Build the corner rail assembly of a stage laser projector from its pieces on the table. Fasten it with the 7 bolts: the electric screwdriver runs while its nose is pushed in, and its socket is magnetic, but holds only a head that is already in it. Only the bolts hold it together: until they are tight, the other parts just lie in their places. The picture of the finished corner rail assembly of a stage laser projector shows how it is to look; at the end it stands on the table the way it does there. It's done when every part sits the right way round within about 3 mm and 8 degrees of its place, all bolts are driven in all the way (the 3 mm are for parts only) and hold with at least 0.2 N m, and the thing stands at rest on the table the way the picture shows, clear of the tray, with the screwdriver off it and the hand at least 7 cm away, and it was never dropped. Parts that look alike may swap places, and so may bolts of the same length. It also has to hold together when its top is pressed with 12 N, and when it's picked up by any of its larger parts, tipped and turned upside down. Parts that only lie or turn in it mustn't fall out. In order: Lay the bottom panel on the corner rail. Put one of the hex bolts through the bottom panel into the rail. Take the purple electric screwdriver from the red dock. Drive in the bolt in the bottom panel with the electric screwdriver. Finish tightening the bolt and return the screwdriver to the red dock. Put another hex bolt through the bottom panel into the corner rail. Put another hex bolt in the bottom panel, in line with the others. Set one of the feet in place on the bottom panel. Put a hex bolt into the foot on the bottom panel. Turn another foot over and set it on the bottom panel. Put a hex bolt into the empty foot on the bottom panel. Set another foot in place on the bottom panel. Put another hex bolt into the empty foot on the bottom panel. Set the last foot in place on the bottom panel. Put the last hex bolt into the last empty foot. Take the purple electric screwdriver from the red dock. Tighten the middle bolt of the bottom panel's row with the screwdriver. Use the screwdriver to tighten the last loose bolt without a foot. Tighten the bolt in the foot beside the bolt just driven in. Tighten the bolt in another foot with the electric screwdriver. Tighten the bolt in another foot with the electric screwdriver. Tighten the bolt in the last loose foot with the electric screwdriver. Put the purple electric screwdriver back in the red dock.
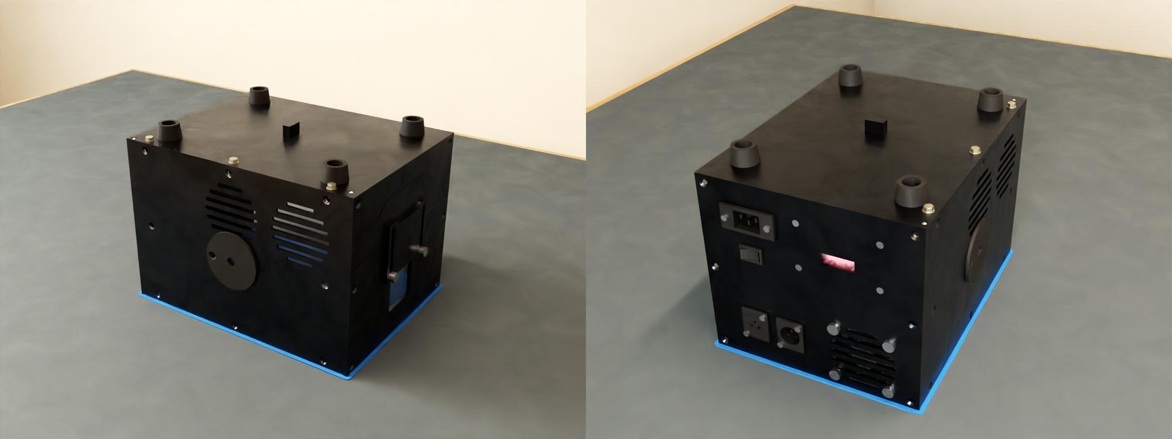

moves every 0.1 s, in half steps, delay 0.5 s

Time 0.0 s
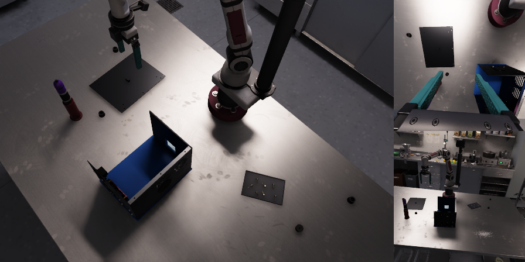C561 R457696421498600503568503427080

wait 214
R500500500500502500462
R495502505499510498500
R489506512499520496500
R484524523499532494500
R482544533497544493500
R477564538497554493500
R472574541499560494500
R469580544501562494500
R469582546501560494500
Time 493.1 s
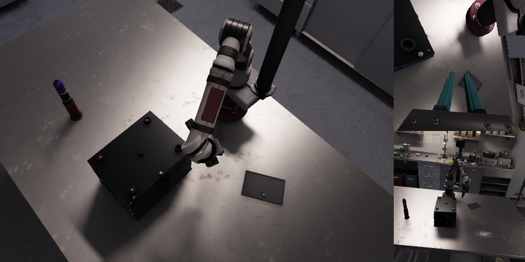C561 R527725350522592531584466542022

R530524487482436496500
R528524486484436496500
R530524487484436496500
R532524485484434496500
R535526484484434496500
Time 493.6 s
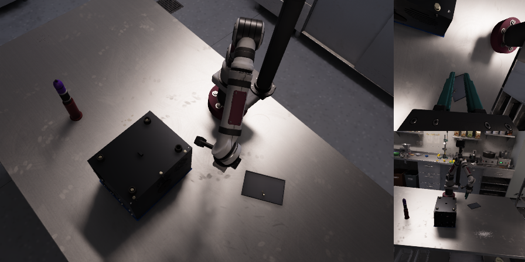C561 R535731348510596525549473583022

R537530482484434496500
R539532483484436496500
R539532483486436497500
R537532482486434499500
R540530481486434499500
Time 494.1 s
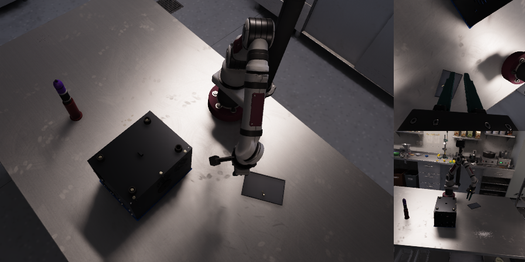C561 R543738343500599514486486598022

R542530479486434499500
R544532478486434499500
R544536478486434499500
R544538478488436499500
R546540478487436501500
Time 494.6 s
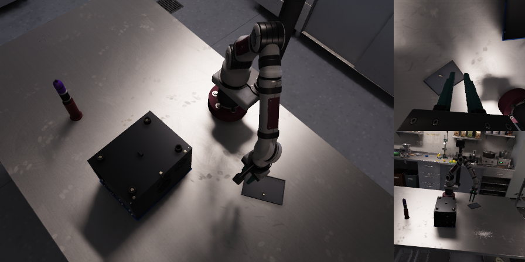C561 R552746339497600503437496578022

R544542478487440501500
R532538485488452499500
R521530491492468498500
R509516496496484499500
R502506499498494500500
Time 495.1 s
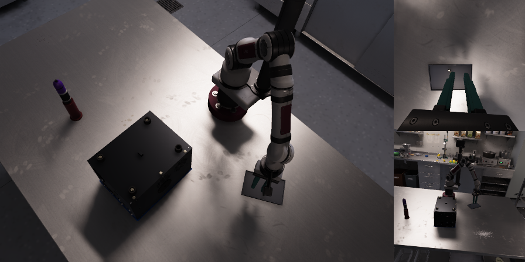C561 R565756332499599490403502523022

hold
hold
hold
hold
hold
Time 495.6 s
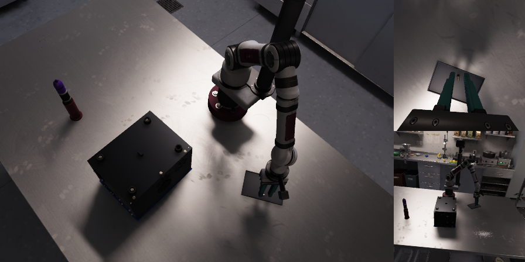C561 R570763329502599485400502496022

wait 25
R500502500500500500495
R501512502500498500500
R501520502500496500500
R502522500
R502518500500498500500
R502514499
R502512499
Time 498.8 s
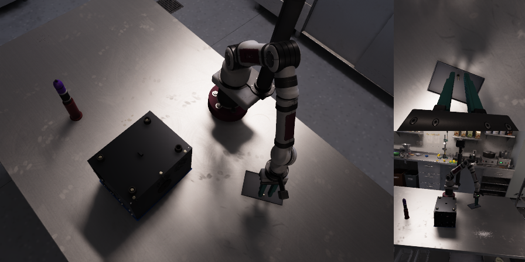C561 R570763329503599484400502497017

hold
hold
hold
hold
hold
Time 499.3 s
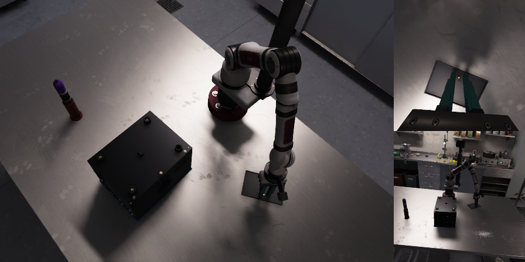C561 R570768329503599485400502495017

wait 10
R500500500500500500483
hold
hold
hold
hold
hold
hold
hold
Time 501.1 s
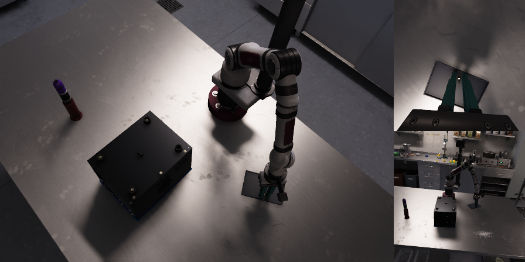C561 R570768329503599484400502495009

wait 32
R497492497498502501500
R489480493494508507500
R478466487489514510500
R466458480487520513500
R456454477486524517500
R448452475483526521500
R440450476480530524500
R431448478477534527500
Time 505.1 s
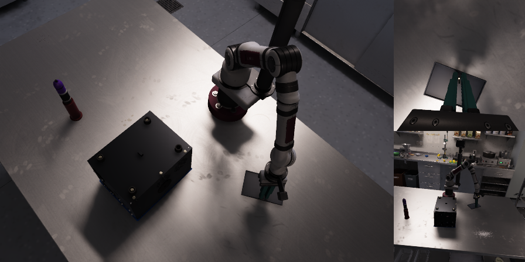C561 R568764328499598480400499500008

R420444481474540531500
R409440487471544534500
R401438491468548538500
R402438499466550539500
R407440511466550539500
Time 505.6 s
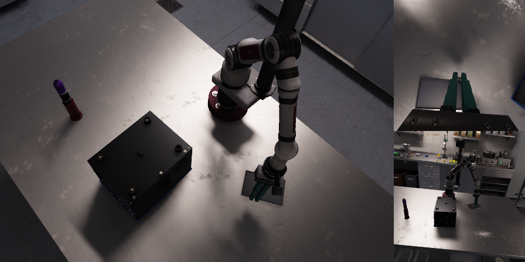C561 R556753323479593469404486522008

R410444524468550538500
R411444537468550538500
R411444547468550540500
R413446554468550540500
R421448557468550540500
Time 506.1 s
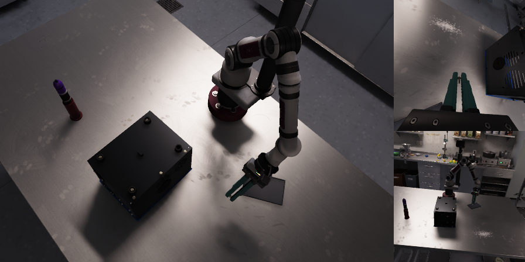C561 R530736321437569463431473567008

R429450565468550538500
R437450576468552538500
R444458581469550536500
R454468582471546534500
R468486566479538528500
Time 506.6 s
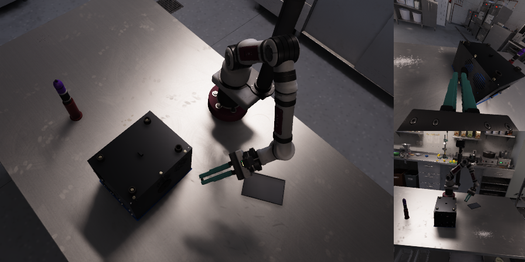C561 R509721333408536481474482595008

R483502545485526519500
R492508525491516510500
R497504512
hold
hold
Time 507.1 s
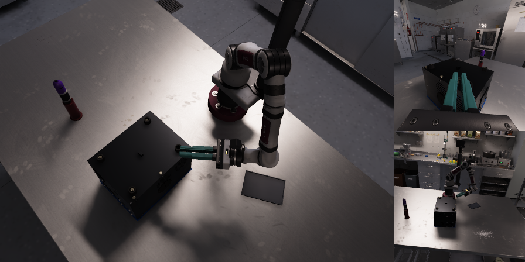C561 R496712351401509511512505599008

hold
hold
hold
hold
hold
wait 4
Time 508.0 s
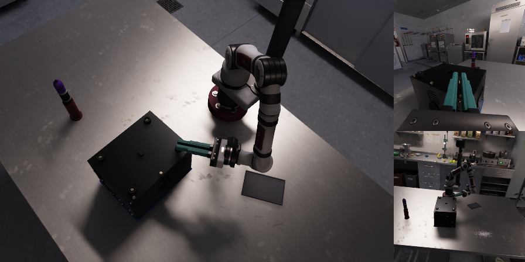C561 R495713355402504520521512597008

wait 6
R501504502
R503510507
R502514509
R500518508
R499516506
R500512502
hold
R502502500
hold
hold
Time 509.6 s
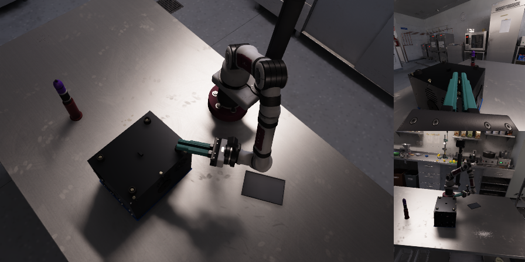C561 R495717357402504520521512597008

hold
hold
hold
hold
R502500499
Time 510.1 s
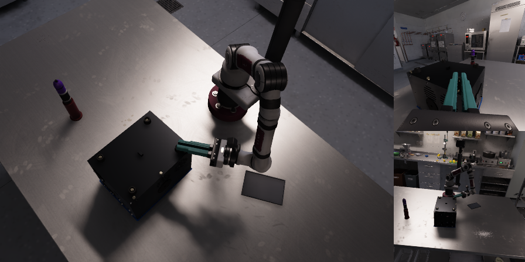C561 R495718357402504520521512597008

R504500499
R504500501
R504502501
R504502501
R500502502
hold
R497502503
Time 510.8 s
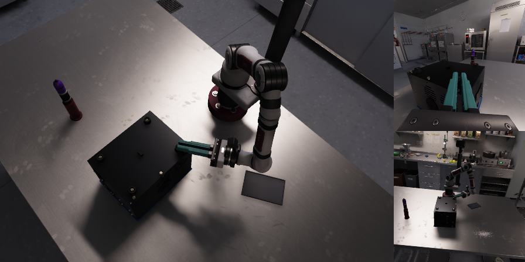C561 R496718357402504520521512597008

hold
R496504501
R499504498509502498500
R501504494522500495500
R503504495522500493500
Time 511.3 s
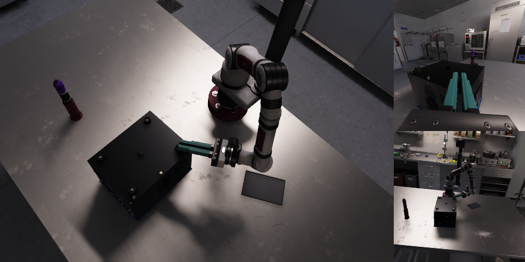C561 R496718357402504520520512597008

R503504495514500495500
hold
hold
R502504499499498496500
hold
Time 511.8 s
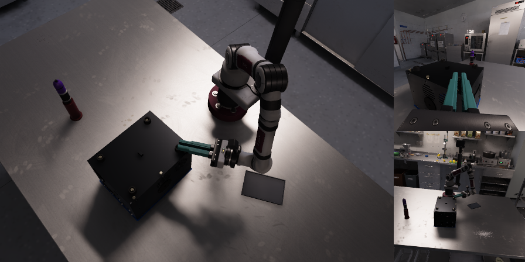C561 R496718357402503521521502598008

hold
hold
R502504499494500501500
R498502501481500504500
R496502501474500504500
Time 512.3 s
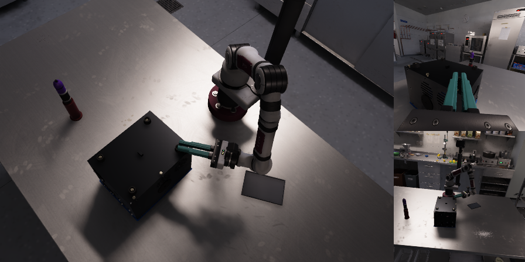C561 R496717356402503521521499598008

R496502501479500503500
R498502501487500501500
R500502500
R502502499
R504502499
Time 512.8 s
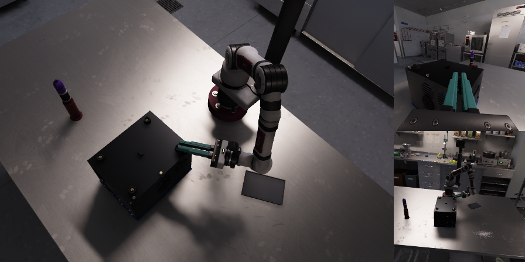C561 R496718357402503521521507598008

R504504499
R504504499
hold
R502502500
R500502502
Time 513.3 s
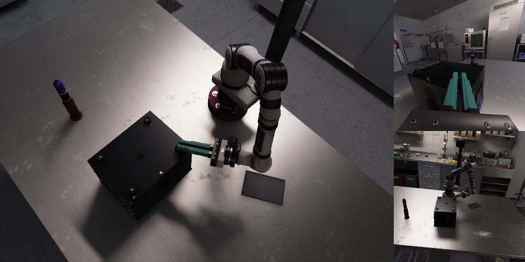C561 R496718357402503521521515597008

R498502501
R496504501
hold
R496504499509500498500
R501506496524500493500
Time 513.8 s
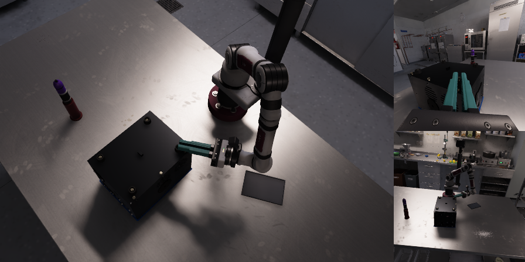C561 R496718357402503520521515597008

R503506495531500491500
hold
hold
R504508499501500496500
hold
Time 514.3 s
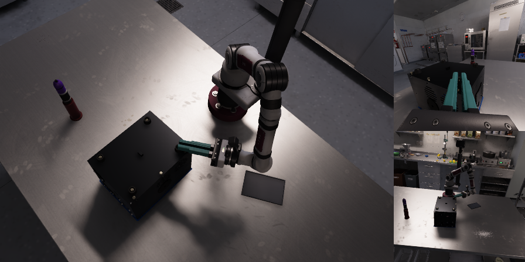C561 R496718357402503521521513597008

hold
hold
hold
R504506501493500496500
R501506506477500501500
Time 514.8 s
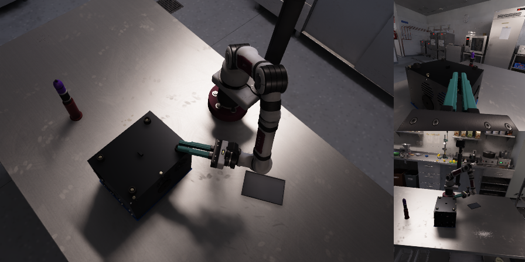C561 R496717356402502521521499598008

R496506509472500504500
R496504507490500500500
R495504503507502496500
R498504500
hold
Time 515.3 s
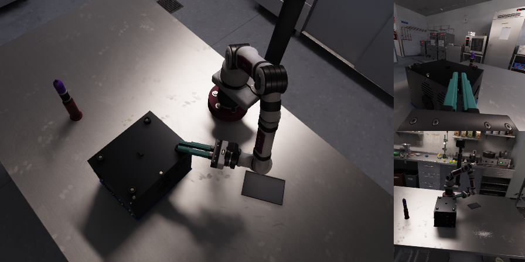C561 R496717357402503521521503598008

R500504500
R502504500
R504504501
hold
R503504503
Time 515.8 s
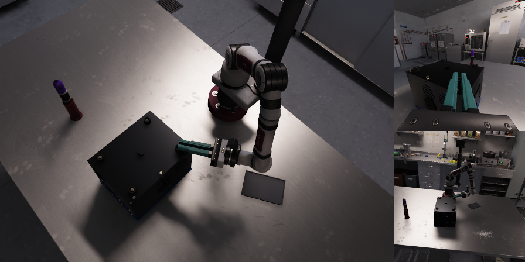C561 R496718357402503521521508597008

R501504502
R500504502
R498504501
R496504501
R498504500505500497500
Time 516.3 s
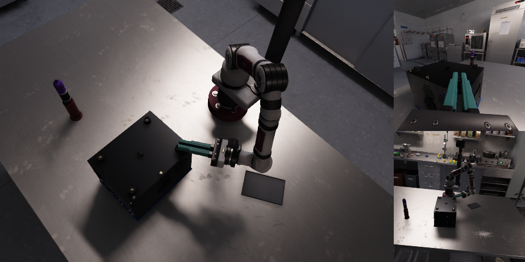C561 R496718357402503521521508597008

R501506494514500495500
R504506493518500494500
R504506493
hold
hold
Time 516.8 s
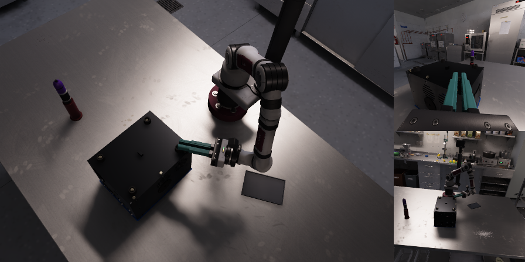C561 R496717357402503521521508597008

hold
hold
hold
hold
hold
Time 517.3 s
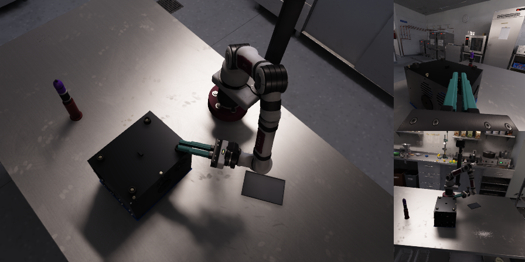C561 R496717357402502522522499598008

hold
hold
hold
hold
hold
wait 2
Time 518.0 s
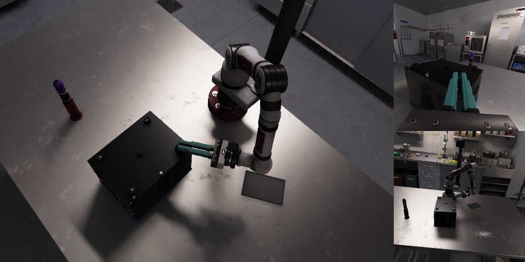C561 R496717357402502522522499598008

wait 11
R503502497
R503488495
R506474493501498494500
R515470487503494486500
R532482477504490474500
R559508460506486458500
R581532451509482447500
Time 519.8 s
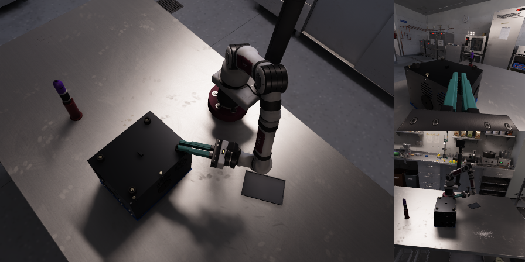C561 R496717356402503521521499598008

R592546448508478438500
R594554450509476434500
R596558461509476434500
R597560472507478434500
R596564477508478432500
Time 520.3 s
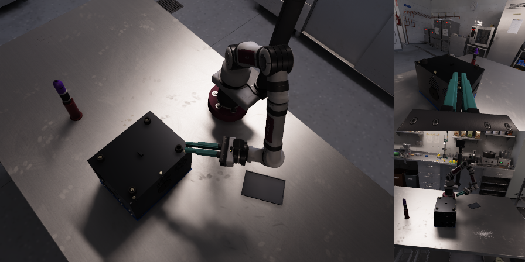C561 R505714350404525514512491599008

R595568481510478432500
R593570487510478432500
R591572491507478434500
R589574496506480438500
R588576502507482442500
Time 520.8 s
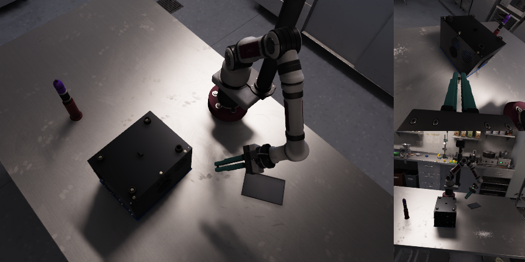C561 R529729340430571501484483597007

R587574506507482446500
R581570507506484450500
R565564505505488460500
R545556502503492470500
R524544502502496482500
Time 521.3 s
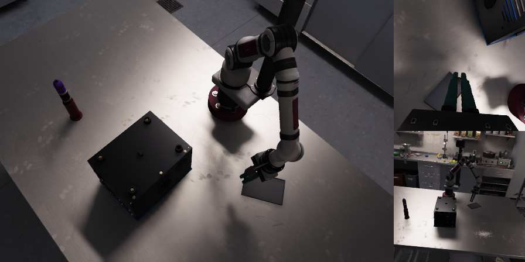C561 R553748338477597500458490590007

R510532502
R504524501
R502516500
R500510500
hold
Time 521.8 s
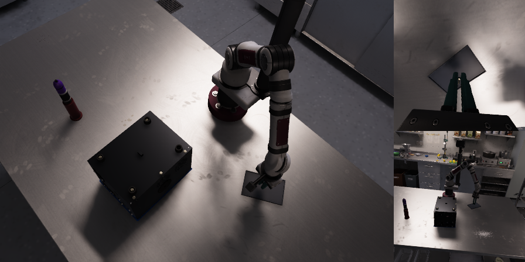C561 R569765339511599505446502584007

hold
hold
hold
hold
hold
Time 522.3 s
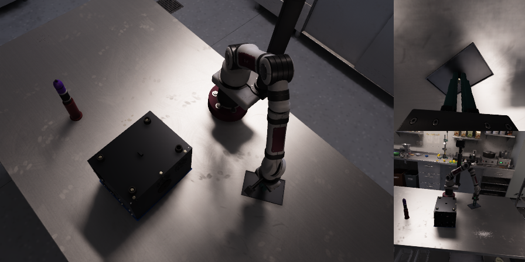C561 R570769339513599505446502584007

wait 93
R500500500500500500515
hold
hold
hold
hold
R500490500
R502478500
R500472500
